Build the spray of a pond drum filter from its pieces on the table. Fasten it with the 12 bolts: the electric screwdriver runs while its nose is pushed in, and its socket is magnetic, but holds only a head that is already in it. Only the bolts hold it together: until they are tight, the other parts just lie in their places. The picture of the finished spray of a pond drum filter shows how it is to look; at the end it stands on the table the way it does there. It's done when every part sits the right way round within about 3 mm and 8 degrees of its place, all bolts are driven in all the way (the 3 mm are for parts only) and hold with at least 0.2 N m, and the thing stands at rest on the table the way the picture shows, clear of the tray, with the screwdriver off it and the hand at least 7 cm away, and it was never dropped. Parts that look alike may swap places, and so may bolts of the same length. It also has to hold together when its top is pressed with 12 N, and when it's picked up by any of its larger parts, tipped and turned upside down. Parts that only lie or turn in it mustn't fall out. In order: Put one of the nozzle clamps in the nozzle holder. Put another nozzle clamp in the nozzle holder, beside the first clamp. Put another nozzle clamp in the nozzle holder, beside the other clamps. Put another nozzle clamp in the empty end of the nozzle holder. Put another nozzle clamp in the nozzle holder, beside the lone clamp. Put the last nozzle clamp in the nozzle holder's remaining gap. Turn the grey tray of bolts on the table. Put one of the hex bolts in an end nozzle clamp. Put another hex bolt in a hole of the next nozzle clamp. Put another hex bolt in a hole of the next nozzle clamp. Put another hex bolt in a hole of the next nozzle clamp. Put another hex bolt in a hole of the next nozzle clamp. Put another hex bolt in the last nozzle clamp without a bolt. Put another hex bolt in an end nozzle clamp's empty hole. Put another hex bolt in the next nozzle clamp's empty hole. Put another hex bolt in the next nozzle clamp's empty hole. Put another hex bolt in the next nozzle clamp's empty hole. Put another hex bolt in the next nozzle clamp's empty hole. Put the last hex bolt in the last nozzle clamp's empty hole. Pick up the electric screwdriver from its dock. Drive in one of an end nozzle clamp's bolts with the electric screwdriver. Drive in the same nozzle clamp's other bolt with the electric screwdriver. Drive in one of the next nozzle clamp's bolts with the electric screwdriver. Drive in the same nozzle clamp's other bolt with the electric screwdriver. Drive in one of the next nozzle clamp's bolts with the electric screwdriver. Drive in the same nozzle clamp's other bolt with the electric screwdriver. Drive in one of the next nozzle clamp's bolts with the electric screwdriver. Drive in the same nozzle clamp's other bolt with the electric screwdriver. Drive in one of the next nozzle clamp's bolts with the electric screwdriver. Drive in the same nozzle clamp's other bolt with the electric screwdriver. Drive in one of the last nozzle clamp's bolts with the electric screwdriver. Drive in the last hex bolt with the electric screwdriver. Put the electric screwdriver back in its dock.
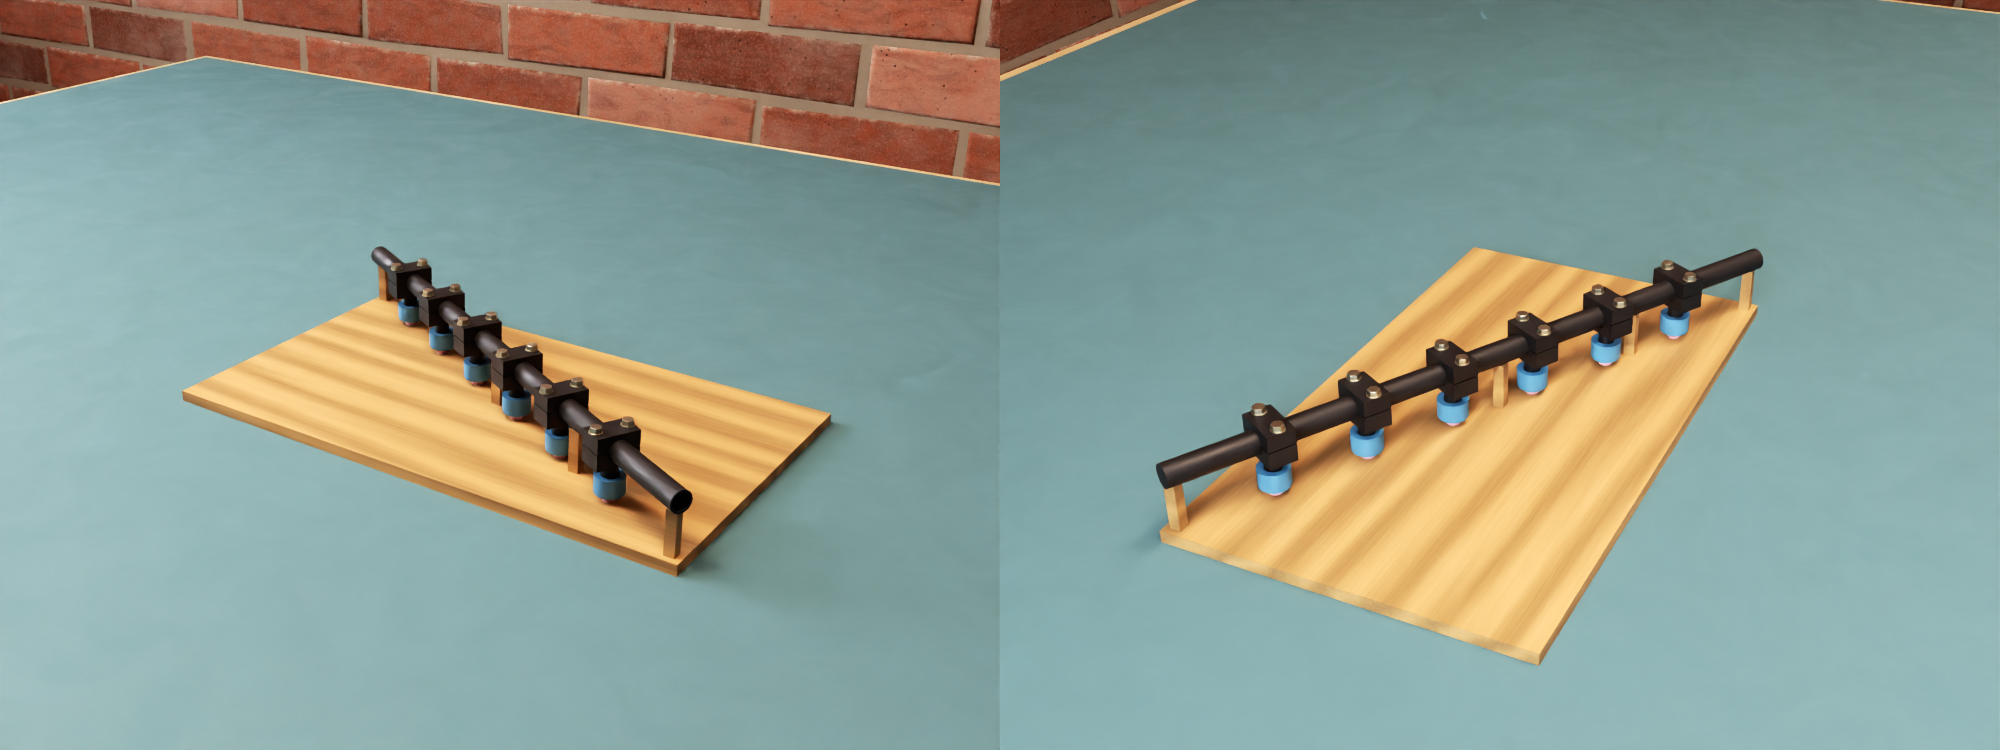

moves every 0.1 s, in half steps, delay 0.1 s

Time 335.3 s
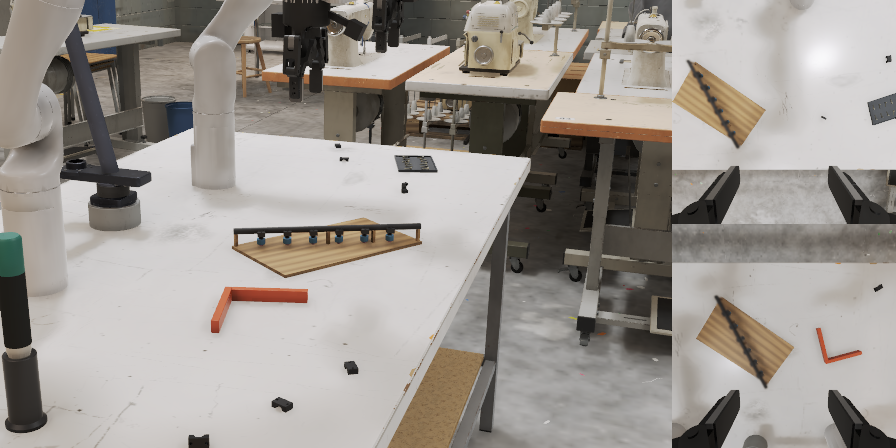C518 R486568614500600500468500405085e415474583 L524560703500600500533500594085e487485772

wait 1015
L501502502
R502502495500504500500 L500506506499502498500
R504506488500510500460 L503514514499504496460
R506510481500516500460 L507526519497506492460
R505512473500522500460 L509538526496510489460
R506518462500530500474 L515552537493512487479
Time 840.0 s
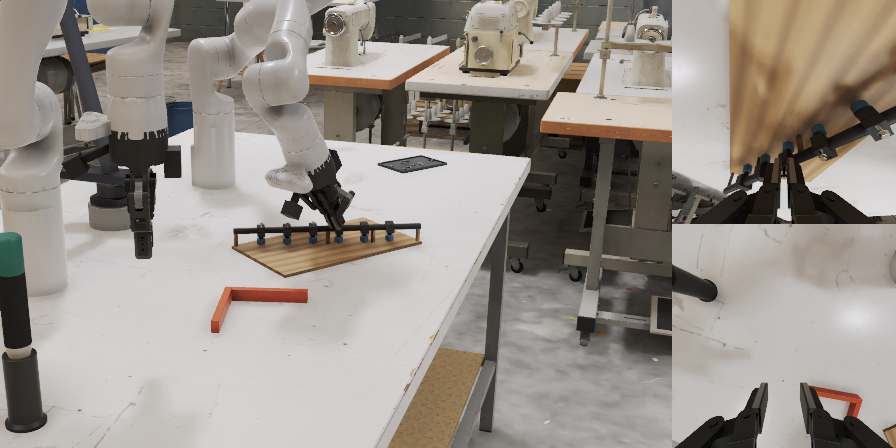C518 R434604536500600499486501599034e403470586 L499630643531585543420499561006e488523677

hold
hold
hold
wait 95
L500496500
L501490502
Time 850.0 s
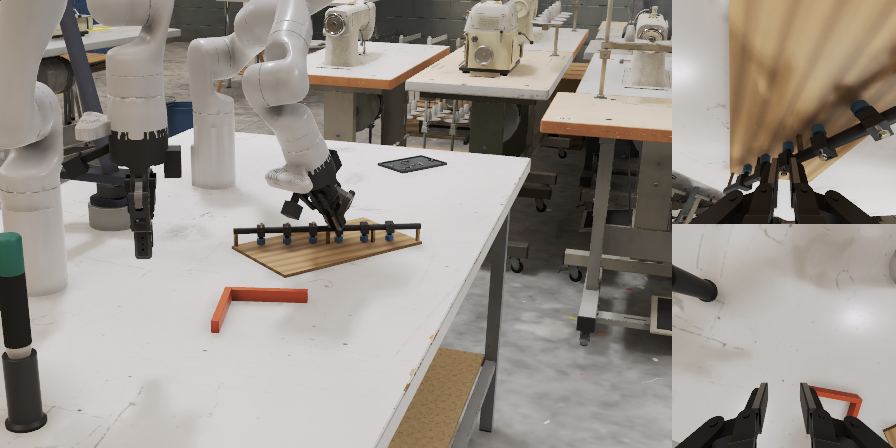C518 R434604536500600499486501599034e403470586 L499630643531585543420499560011e488523677

L502482506498498501500
L504480516497496503500
L507476531494492506500
L510474545490488508500
L515476565486484509500
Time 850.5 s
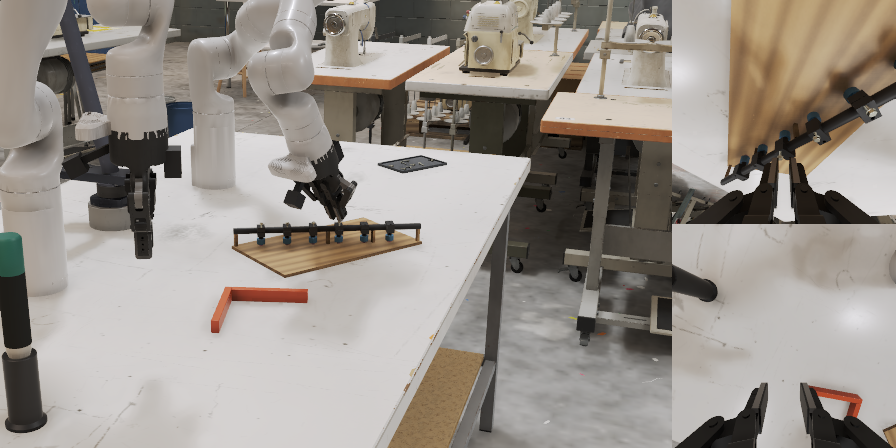C518 R434604536500600499486501599034e403470586 L499626647528586541419499558011e490519682

L514482582483480511500
L518486591479478512500e544440624
L518486591477478513500
L522492592477478513500
L525494593475478513500
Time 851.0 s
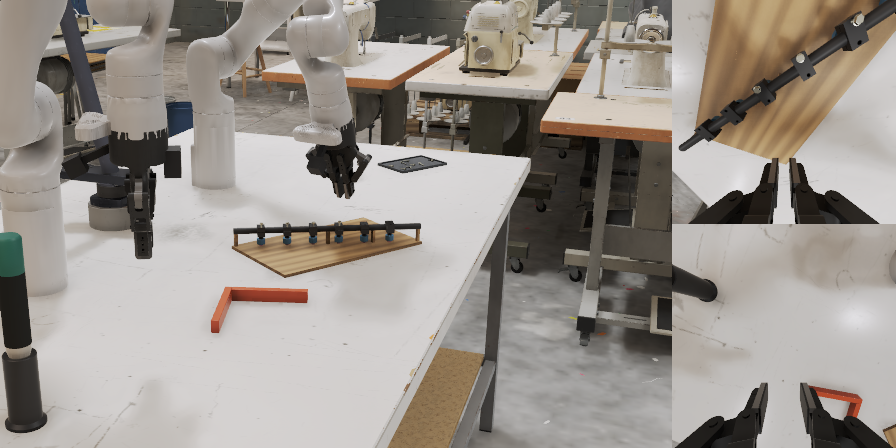C518 R434604536500600499486501599034e403470586 L504621667515594530410500544011e499503709

L527496599474480511500
L527496599474480509500e502464654
L525498599474480509500
L526500601472478510500e468466641
L524500596471480508500
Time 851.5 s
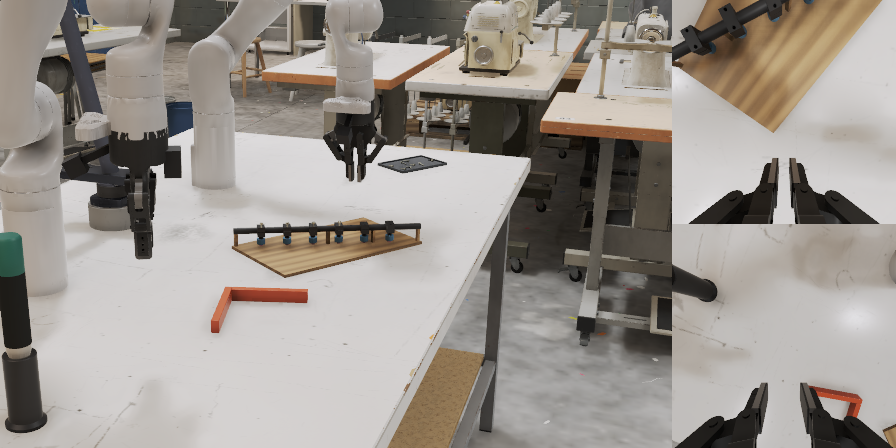C518 R434604536500600499486501599034e404470586 L510620692503599510404500527011e500493747

L524500591472480506500
L524504591474480505500
L527508594473480503500
L527512592471480502500
L526512591471480502500
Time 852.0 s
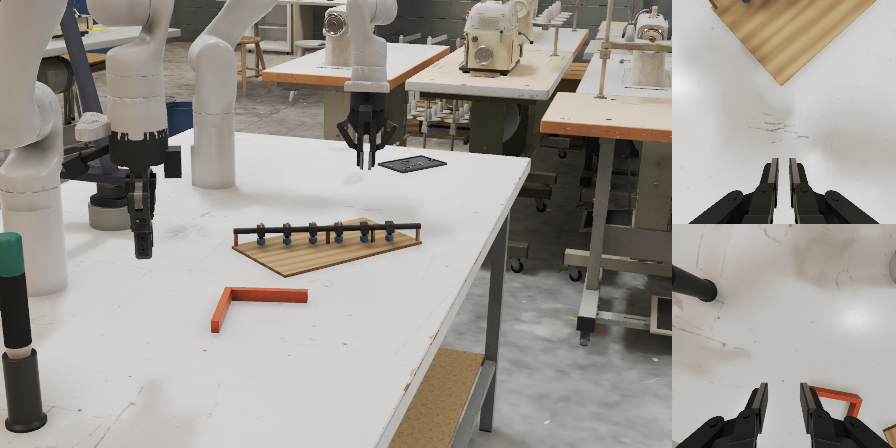C518 R434604536500600499486501599034e404470586 L516621716498599485400500510011e490489781

L523512589473480501500
L524514591475480501500
L527516592474480499500e439574639
L529516594473480497500
L525514593473478497500
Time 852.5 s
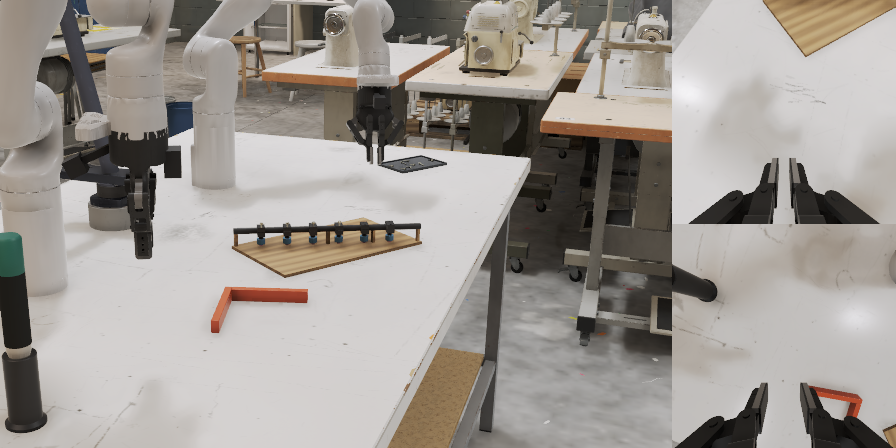C518 R434604536500600499486501599034e404470586 L523624739503592462400500492011e477503816

L520514593473478497500
L520512593475478494500
L523512594476478494500
L523512594476476494500
L520512597476476494500
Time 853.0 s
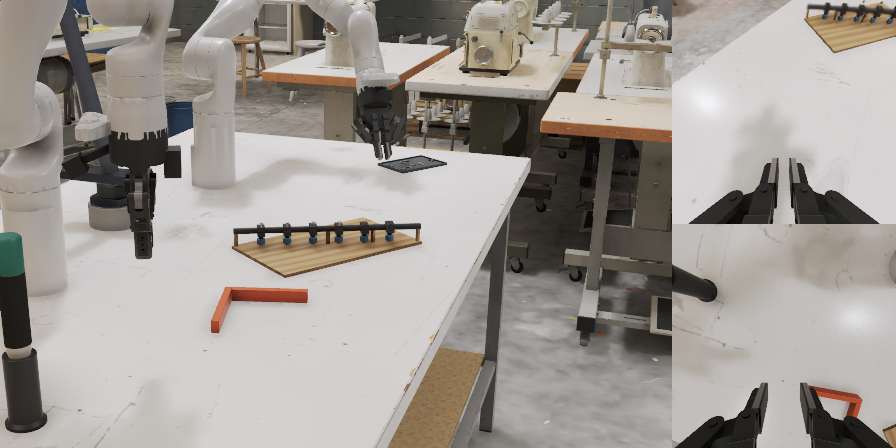C518 R434604536500600499486501599034e404470586 L529627764516581443404500473011e454526843

L518512598478476491500
L518510598480474490500
L519512595480474490500
L521514594481474488500e428590519
L520518584483474489500
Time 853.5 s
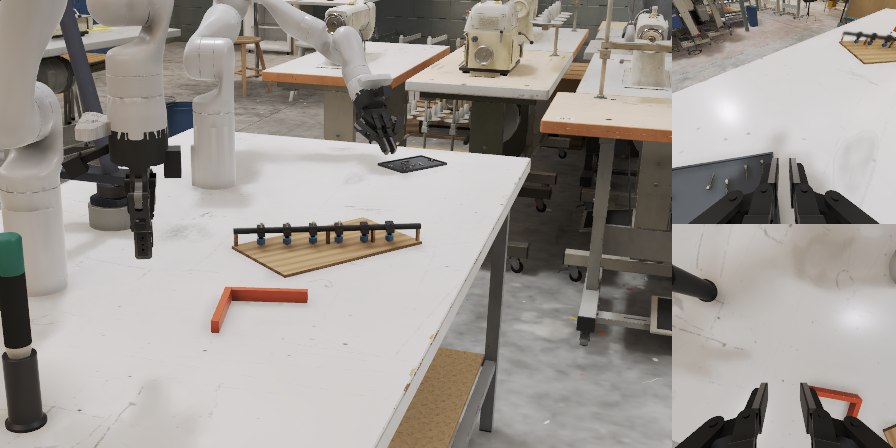C518 R434604536500600499486501599034e403470586 L534629789536567435412500452011e432548854

L519516570486476490500
L516514550491484493500
L510516535494488496500
L508512516497492497500
L504512505
